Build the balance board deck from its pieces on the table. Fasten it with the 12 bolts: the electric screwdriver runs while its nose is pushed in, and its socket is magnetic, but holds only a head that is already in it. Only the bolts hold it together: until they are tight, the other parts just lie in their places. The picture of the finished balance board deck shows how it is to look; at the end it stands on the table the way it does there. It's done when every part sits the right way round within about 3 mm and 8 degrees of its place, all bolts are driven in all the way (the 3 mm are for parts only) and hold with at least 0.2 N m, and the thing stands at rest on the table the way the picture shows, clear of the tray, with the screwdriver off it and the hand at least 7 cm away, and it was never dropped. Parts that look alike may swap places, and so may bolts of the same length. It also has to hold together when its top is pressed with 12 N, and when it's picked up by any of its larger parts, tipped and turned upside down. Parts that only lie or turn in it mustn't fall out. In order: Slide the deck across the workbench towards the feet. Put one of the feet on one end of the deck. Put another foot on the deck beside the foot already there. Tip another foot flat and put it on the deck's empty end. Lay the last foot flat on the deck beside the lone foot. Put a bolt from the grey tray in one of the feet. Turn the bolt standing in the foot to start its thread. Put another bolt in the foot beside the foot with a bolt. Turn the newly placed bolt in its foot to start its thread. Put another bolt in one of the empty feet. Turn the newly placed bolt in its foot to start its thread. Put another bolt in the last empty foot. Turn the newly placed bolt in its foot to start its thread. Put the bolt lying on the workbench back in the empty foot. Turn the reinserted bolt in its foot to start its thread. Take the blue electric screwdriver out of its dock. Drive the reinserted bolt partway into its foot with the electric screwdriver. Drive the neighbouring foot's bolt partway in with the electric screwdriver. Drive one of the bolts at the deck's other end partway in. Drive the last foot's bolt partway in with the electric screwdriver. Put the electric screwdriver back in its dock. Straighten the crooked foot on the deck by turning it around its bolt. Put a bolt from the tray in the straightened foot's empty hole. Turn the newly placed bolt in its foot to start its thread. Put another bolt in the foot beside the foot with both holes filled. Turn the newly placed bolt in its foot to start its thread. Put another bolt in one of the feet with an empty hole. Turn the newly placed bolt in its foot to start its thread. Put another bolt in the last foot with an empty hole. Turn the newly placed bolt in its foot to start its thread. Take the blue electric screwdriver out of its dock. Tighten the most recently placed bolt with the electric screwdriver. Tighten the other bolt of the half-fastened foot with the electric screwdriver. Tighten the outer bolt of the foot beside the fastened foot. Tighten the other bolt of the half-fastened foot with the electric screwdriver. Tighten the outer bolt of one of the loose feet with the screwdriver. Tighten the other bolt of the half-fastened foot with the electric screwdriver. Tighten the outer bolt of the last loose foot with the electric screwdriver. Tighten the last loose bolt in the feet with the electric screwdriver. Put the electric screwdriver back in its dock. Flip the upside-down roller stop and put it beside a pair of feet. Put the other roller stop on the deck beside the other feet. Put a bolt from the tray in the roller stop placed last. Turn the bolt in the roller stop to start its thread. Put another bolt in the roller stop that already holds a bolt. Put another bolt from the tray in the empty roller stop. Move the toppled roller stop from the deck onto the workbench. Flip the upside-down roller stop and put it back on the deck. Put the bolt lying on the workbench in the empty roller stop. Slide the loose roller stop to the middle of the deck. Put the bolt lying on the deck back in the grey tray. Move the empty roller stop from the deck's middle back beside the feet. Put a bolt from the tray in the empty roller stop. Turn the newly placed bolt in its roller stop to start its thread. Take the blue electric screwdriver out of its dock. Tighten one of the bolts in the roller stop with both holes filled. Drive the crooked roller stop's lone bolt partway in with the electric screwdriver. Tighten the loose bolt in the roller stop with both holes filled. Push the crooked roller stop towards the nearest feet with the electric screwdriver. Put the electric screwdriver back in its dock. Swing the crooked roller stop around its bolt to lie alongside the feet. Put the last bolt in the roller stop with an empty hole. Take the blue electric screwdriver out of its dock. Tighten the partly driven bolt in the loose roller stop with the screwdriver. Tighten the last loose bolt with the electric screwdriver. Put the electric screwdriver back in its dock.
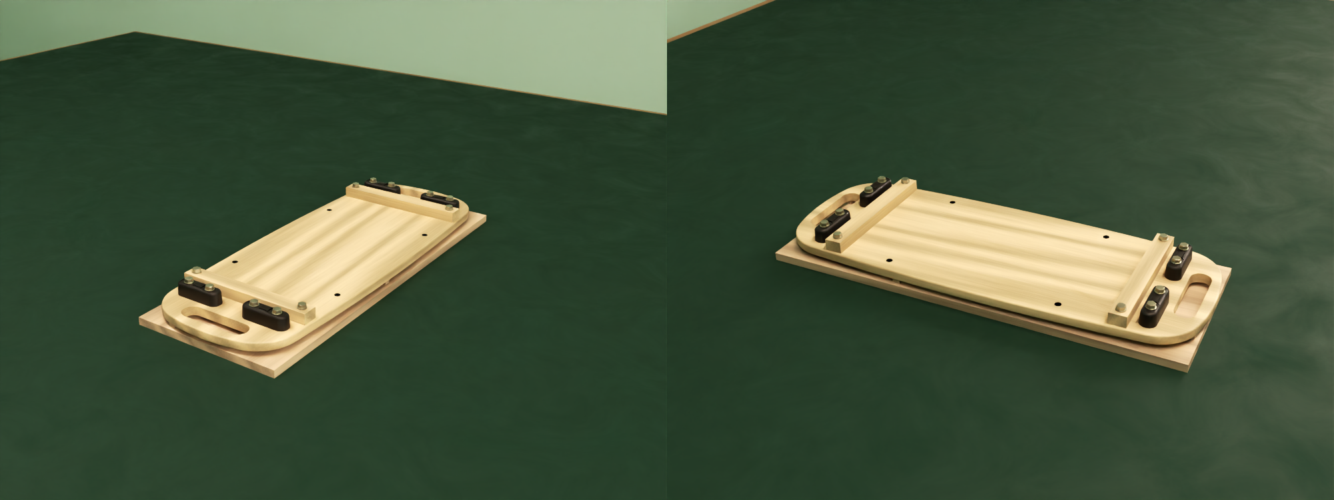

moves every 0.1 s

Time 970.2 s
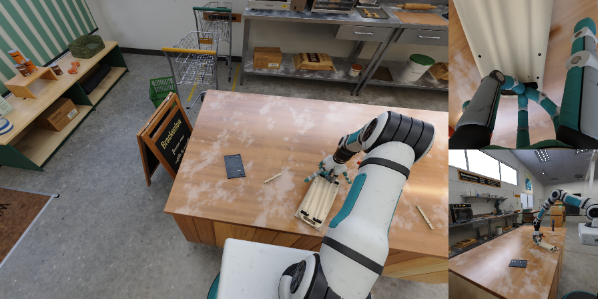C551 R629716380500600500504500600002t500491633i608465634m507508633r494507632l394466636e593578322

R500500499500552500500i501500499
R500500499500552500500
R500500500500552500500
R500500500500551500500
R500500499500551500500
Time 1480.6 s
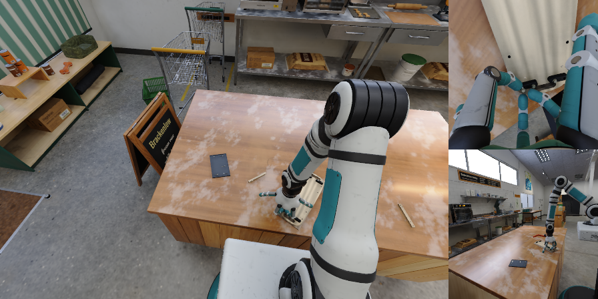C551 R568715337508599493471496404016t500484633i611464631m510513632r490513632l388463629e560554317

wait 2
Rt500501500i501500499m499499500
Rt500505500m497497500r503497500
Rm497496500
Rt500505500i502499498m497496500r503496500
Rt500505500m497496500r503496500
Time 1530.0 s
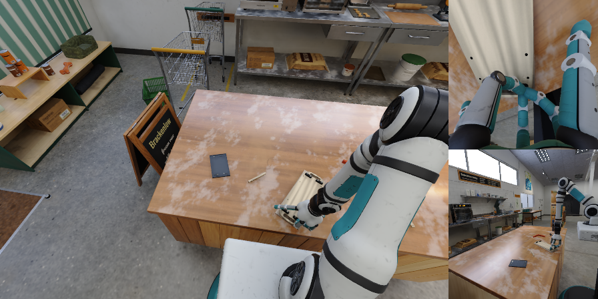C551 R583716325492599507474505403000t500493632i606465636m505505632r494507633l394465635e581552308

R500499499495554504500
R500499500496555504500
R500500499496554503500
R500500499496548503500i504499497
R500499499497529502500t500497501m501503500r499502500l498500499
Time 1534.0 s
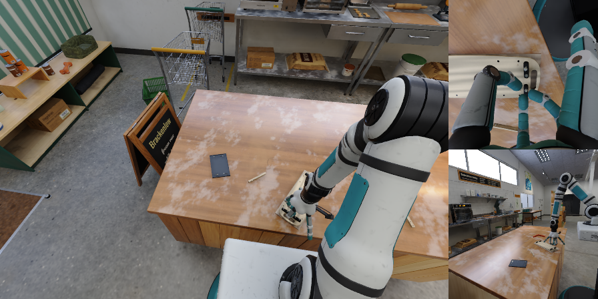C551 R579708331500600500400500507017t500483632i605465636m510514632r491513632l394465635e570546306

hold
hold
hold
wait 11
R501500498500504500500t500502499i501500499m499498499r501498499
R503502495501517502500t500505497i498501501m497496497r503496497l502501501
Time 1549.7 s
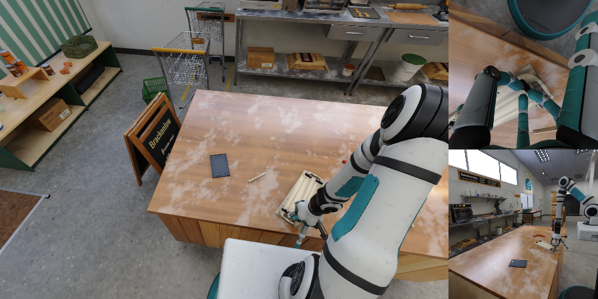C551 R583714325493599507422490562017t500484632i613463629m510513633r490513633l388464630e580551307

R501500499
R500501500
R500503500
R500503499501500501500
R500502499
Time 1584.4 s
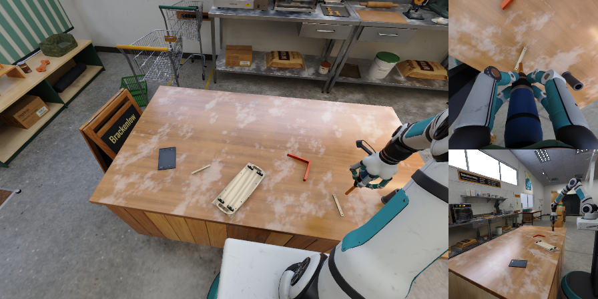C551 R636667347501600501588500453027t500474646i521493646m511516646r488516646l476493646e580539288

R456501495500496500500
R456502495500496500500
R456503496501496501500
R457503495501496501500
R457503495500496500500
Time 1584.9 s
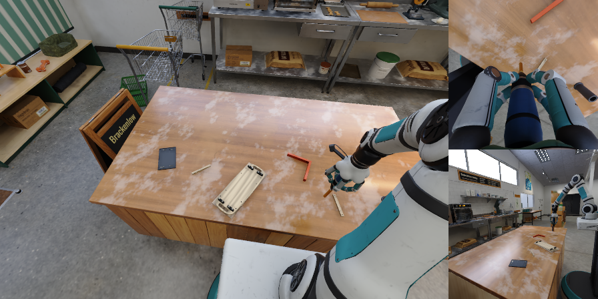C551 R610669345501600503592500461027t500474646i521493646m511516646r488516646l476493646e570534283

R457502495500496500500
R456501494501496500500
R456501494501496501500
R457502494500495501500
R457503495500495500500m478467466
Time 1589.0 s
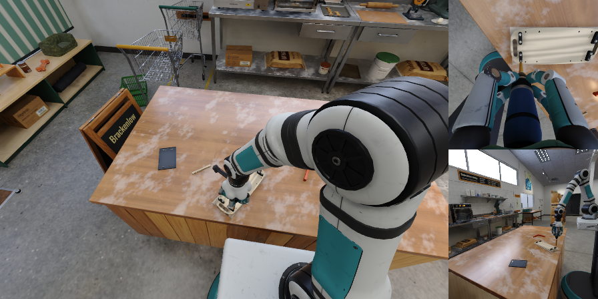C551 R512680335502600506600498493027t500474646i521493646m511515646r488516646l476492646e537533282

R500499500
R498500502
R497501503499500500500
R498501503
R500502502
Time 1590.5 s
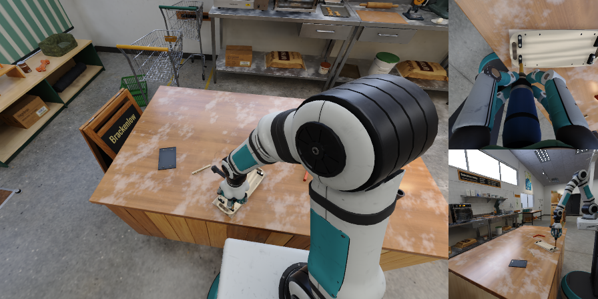C551 R510684337502600505600498493027t500474646i521493646m511515645r488516646l477492646e534535286

hold
hold
Rl541509468
R500503499
R500503499
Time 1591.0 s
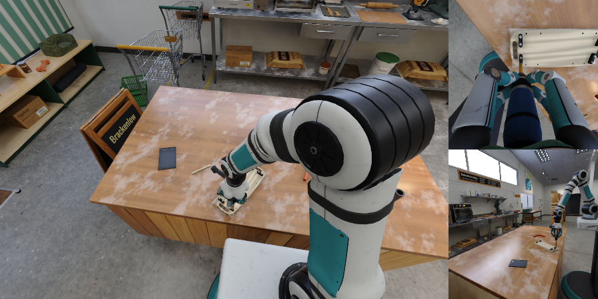C551 R510684337503600504600498493027t500474646i521493646m510515645r487516646l476492646e534535287

R502503499m479468468
Rl541510468
R503504499
hold
R500504501
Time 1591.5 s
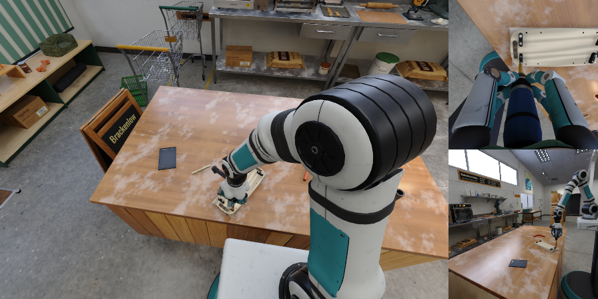C551 R510684337502600504600498493027t500474646i520493646m510515645r487516646l476492646e534535287

R501499501501500500500t500530481i461513467m478468468r526467465l540513468
hold
hold
R501501499500500500500r525466465
R501501499
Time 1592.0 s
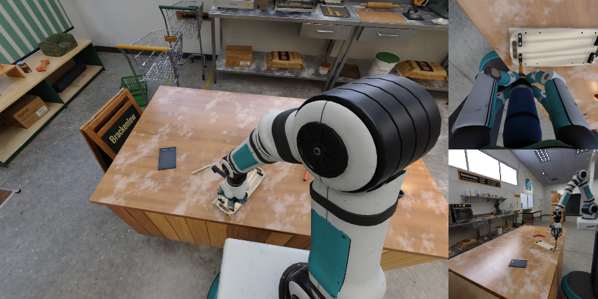C551 R511683337503600504600497493027t500474646i520493646m511515645r488516646l476493646e534535286

hold
hold
Rm477468467
R501501500501500501500l541511468
R501501501502500501500
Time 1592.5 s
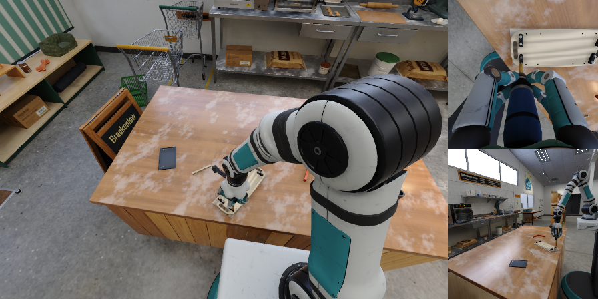C551 R511683337502600504600499493027t500474646i520493646m510515645r487516646l476493646e535535286

hold
hold
hold
hold
hold
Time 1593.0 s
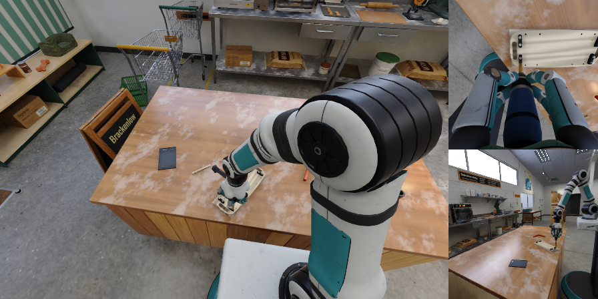C551 R511684337502600505600499493027t500474646i520493646m510515645r487516646l476492646e535535286

hold
R501501499
hold
R501501500
R501501500r525466465
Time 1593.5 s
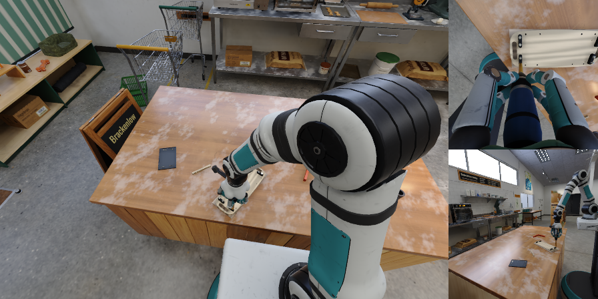C551 R511684337502600505600499493027t500474646i520493646m510515645r487516646l476492646e535535286

R501501499
R501501498
R501501498
R501501498
R502502499
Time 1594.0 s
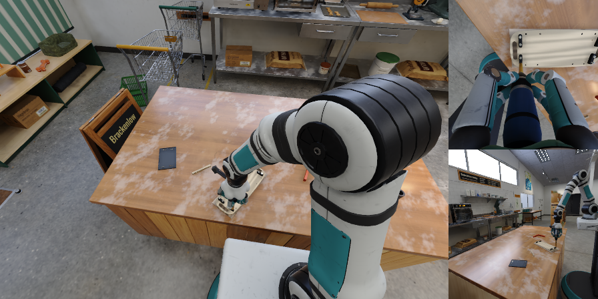C551 R511684337502600505600499493027t500474646i521493646m510515645r487516646l476492646e535535286

R502502500
R502501501
R502501502
R501501502
R500501502
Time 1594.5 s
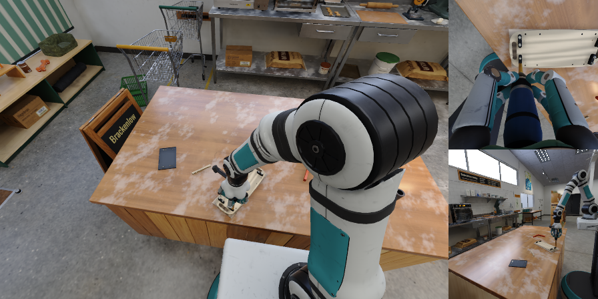C551 R511684338501600504600499493027t500474646i520493646m510515645r487516646l476492646e535535287

R499501500
R499501499l541511468
R500501498
Rr524465465
R501501499
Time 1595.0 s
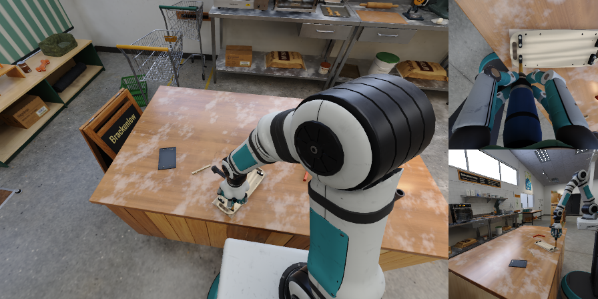C551 R510684337502600505600498493027t500474646i520493646m510515645r487516646l476492646e534535287

R502501500
hold
hold
R501501499
hold
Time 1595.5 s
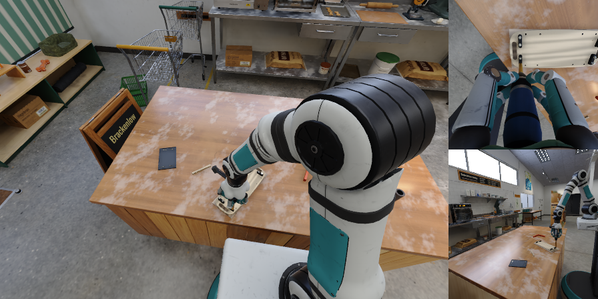C551 R511685337502600505600499493027t500474646i520493646m510515645r487516646l476492646e534535287

R501502499
hold
hold
R501501500
hold
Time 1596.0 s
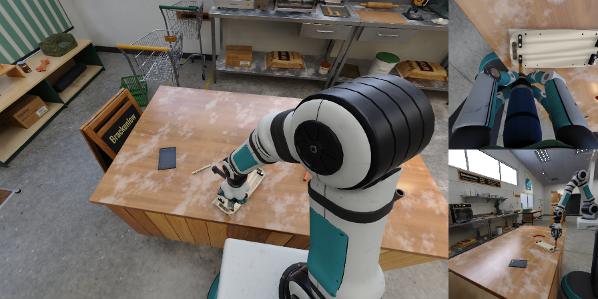C551 R511685337502600505600499493027t500474646i520493646m510515645r487516646l476492646e534535287

R501502500
hold
hold
hold
hold
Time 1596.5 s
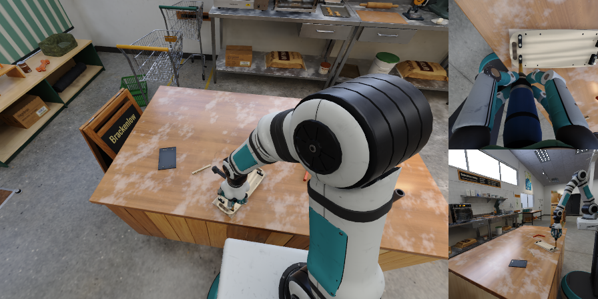C551 R511685337502600505600499493027t500474646i520493646m510515645r487516646l476492646e534535287

hold
R501502500r525466465
R501502499
hold
hold
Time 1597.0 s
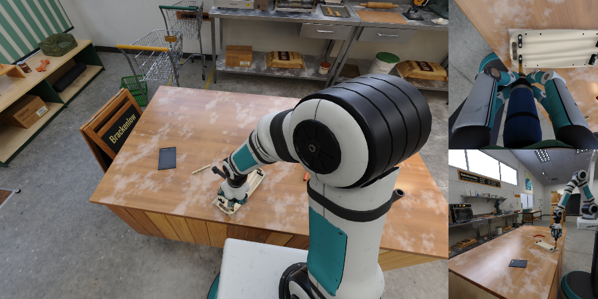C551 R511685337502600505600499493027t500474646i520493646m510515645r487516646l476492646e534535288

hold
hold
hold
R501502499
hold
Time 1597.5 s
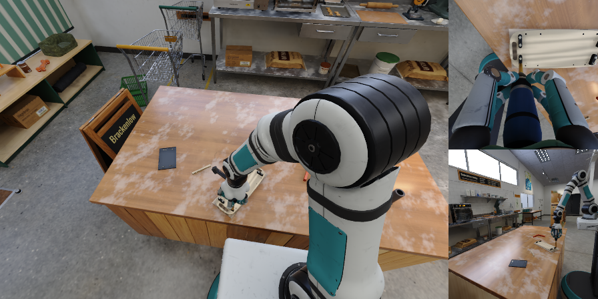C551 R511685337502600505600499493027t500474646i520493646m510515645r487516646l476492646e534535288

hold
R501501500
hold
hold
hold
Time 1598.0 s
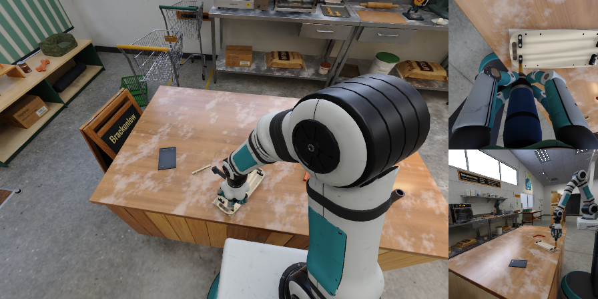C551 R511685337502600505600499493027t500474646i520493646m511515645r488516646l476493646e534535288

R501502499i460513466l541510468
R502502500m474470467r521464466l541506469
R502502500l541508469
hold
hold
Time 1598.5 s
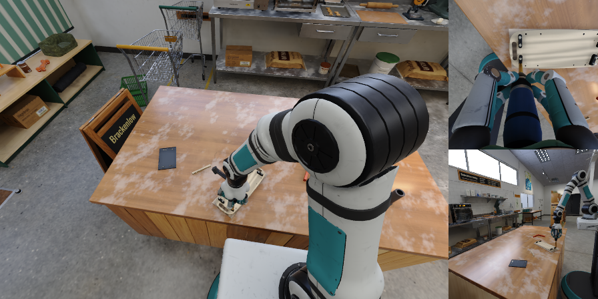C551 R511686337502600505600499493027t500473646i521493646m511515645r488516646l476492646e534536288

hold
R501502499
hold
hold
hold
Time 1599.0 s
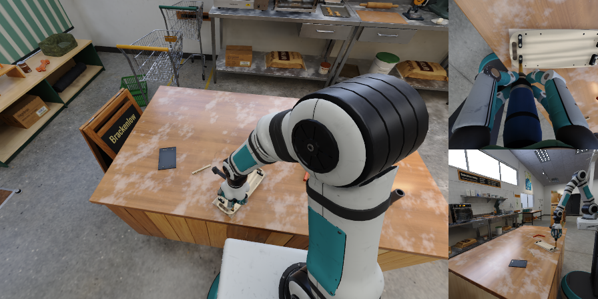C551 R511686337502600505600499493027t500473646i521493646m511515645r488516646l476492646e534536288

hold
hold
Rl541509468
Rt501530481
Rt501530481
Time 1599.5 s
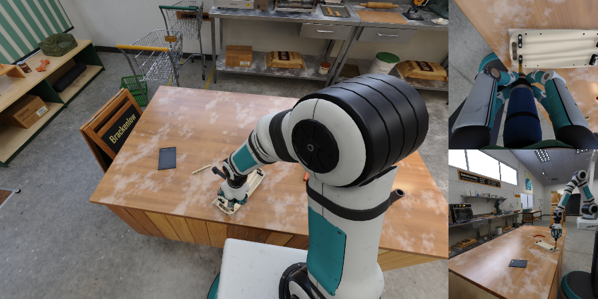C551 R511686337502600505600499493027t500473646i521493646m511515645r488516646l476492646e534536288

Rt501530481
Rt501530481
Rt501530481
Rt501530481
R501500500t501530481
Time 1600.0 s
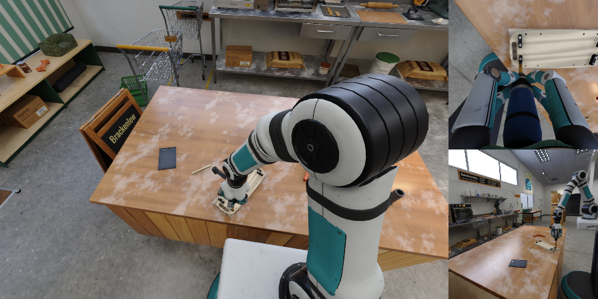C551 R511686337502600505600499493027t500473646i521493646m511515645r488515646l476492646e534536288

R501497500t501530481
R503496503497501501500t501530481
R505497508493501503500t501530481
R507498514489500505500t501530481
R509499518485500507500t501530481
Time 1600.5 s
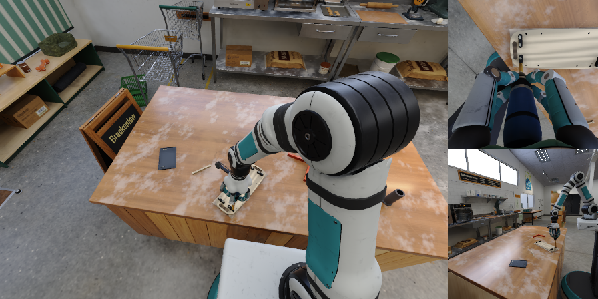C551 R513685341497600492600503493027t500473646i521493646m510515645r487515646l476492646e535537292

R509501520484500507500t501530481
R509503521484500507500t501530481
R508502519485500507500t501530481
R507501516486500507500t501530481m478468468
R505497510491500505500t501530481
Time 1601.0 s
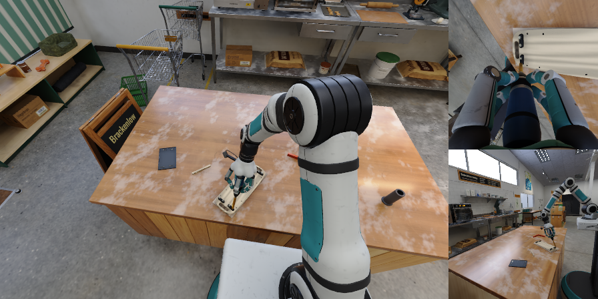C551 R516687350484592464599513490027t500473646i521493646m510515645r487515646l476492646e539548309

R503491503496500502500t501530481
R500486497502500499500t501530481
R496486493506500497500t501530481
R492488489510500496500t501530481
R490491486514500494500t501530481l541510468
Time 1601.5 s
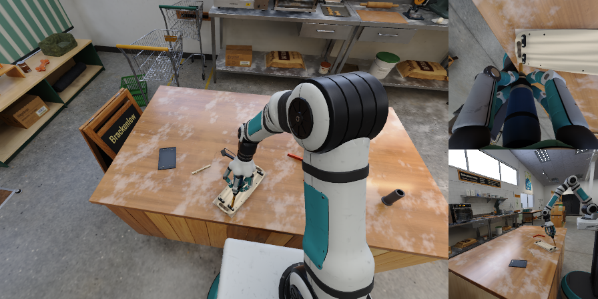C551 R514681347488595473599510491027t500473646i521493646m510515645r487515646l476492646e538544304

R488493484517500493500t501530481
R488493484517500493500t501530481
R488493484516500493500t501530481
R489495485515500494500t501530481
R492499489511500496500t501530481i460512466
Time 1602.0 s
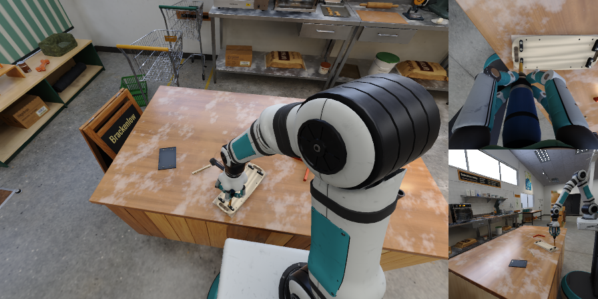C551 R508680341500600500600500493027t500473646i521493646m510515645r487515646l476492646e535535287

R496505494506500498500t501530481
R500506498t501530481
Rt501530481
R501499499t501530481r524466466
Rt501530481
Rt501530481
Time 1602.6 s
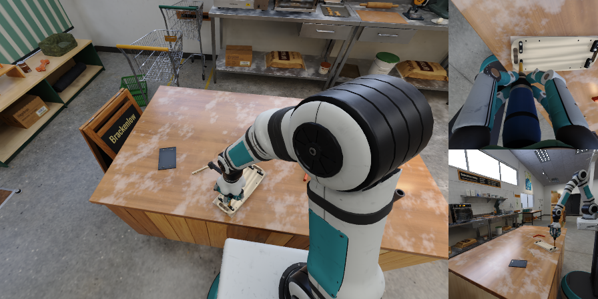C551 R507682340502600505600499493027t500473646i520493646m510515645r487515646l476492646e534535286

Rt501530481
Rt501530481
Rt501530481
Rt501530481
Rt501530481l541511468
Rt501530481
Rt501530481
hold
Rt501530481
Rt501530481
R502499500t501530481
R502500501499500501500t501530481
R502501502t501530481
R502502501t501530481
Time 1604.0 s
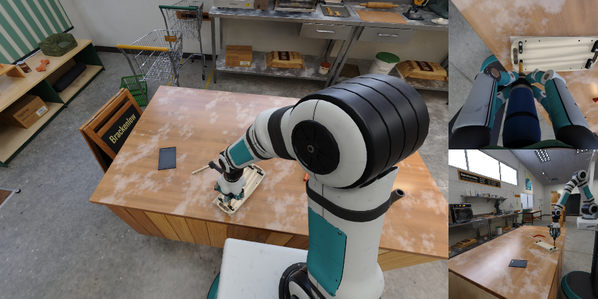C551 R507683341501600504600499493027t500473646i520493646m510515645r487515646l476492646e534536288

R501502500t501530481r524466467
R501501499t501530481
R500501499t501530481
R500501498t501530481
R501503498t501530481l541510468
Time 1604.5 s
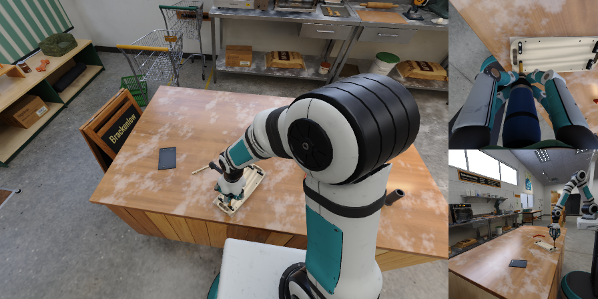C551 R507684341501600504600499493027t500473646i520493646m510515645r487515646l476492646e533536289

R501504499t501530481
R501504499t501530481i460511466
R501504499t501530481
Rt501530481
Rt501530481
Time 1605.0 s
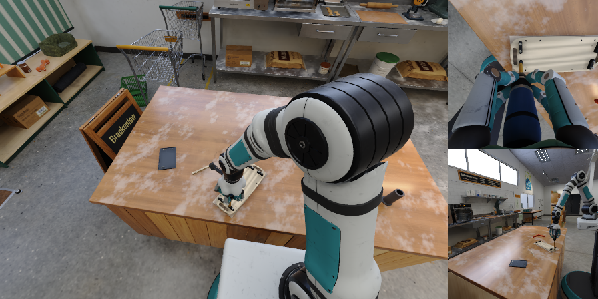C551 R507685341501600504600499493027t500473646i520493646m510515645r487515646l476492646e532537290

Rt501530481i460512466
Rt501530481r523466467
R502502498t501530481
Rt501530481
Rt501530481
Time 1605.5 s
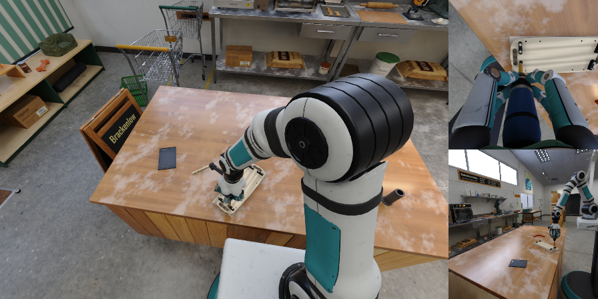C551 R507685341501600504600499493027t500473646i520493646m510515645r487515646l476492646e532537290

Rt501531481
R502502499t501531481
R502502500t501530481
Rt501531481
R501502500t501531481
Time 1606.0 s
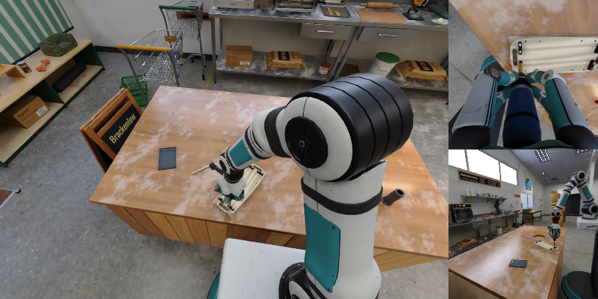C551 R508685341501600504600500493027t500473646i520493646m510515645r487515646l476492646e533537290

R500502500t501531481
R500502499t501531481
R500502498t501530481
Rt501531481
Rt501531480m476470468l542507468
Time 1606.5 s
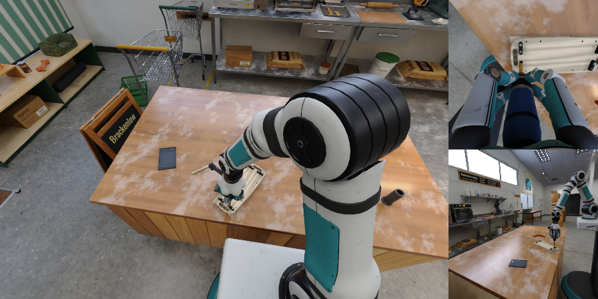C551 R507686341501600504600499493027t500473646i520490646m513513645r490517646l476495646e532537290

R502502499t501530480i460515466r520464467l542505468
Rt501531480r522466467l541508468
Rt501531481
R501502499t501531480m478469469
Rt501531480
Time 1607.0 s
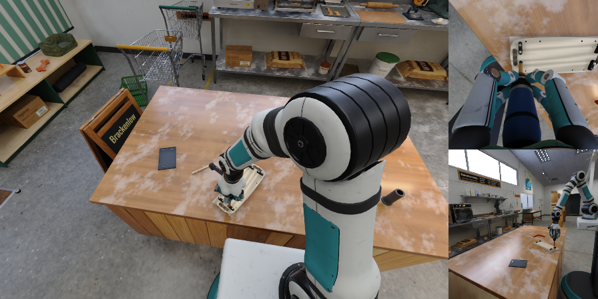C551 R507686341501600504600499493027t500473646i520493646m510515645r487515646l476492646e532537290

Rt501531480
Rt501531480
Rt501531480
Rt501531480
Rt501531480
Rt501531480
Rt501531480
Rt501531480
Rt501531480
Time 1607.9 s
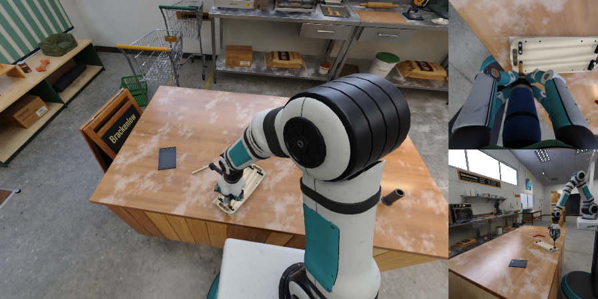C551 R507686341501600504600499493027t500473646i520493646m510515645r487515646l476492646e532537290

Rt501531480
Rt501531480
Rt501531480
Rt501531480
Rt501531480
R501500499t501531480
R501497499t501531480
R505497504496500503500t501531480
R509499511490500506500t501531480
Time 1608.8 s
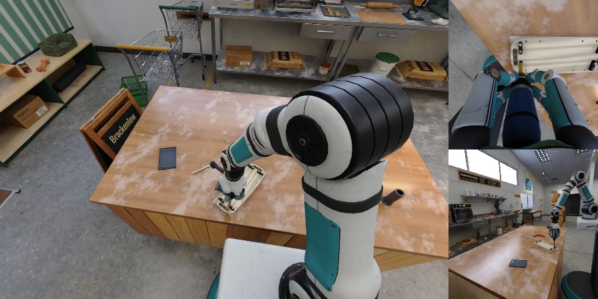C551 R509685343498600499600501493027t500473646i521493646m510515645r487515646l476492646e533537291

R512500517486500509500t501531480i459512466
R512501519485500510500t501531480
R513503518484500510500t501531480
R513504518484500510500t501531480
R511502514487500508500t501531480
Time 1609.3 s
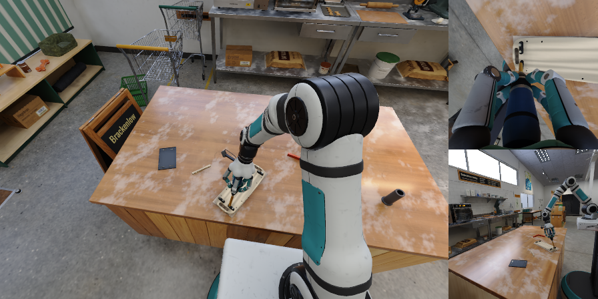C551 R514687351481594471598517490027t500473646i520493646m510515645r487515646l476492646e539546307

R508499510491500506500t501531480
R504493504495500503500t501531480
R501487501t501531480
R494485497504501497500t501531480
R486487493510501494500t501531480
